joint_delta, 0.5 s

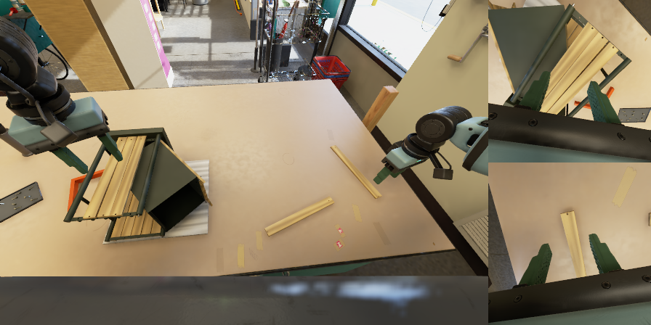R joints 106 65 -98 89 87 -75 4, 502 -444 85, 0 0 -100, -36 93 0, 56. L joints 119 63 -83 120 -82 99 -93, 419 297 269, 0 0 -100, -49 87 0, 56. Torso joints 431. Base. Head 0 52. Camera 176 0 573, 62 0 -79, 0 -100 0

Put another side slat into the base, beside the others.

R493499499500495508503500 B500500500
